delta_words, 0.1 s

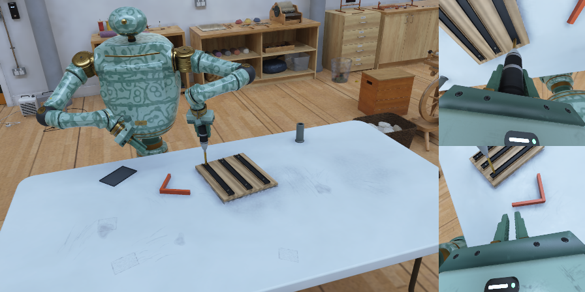R -374 741 1453, 72 70 -6, -8 0 -100, 13. L -106 704 1493, 7 96 26, -97 1 25, 37. Base. Camera 893, -2 46 89, 100 5 0

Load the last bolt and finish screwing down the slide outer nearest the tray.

R right 0 L down 3 tipaway 0 close 10 B500500500
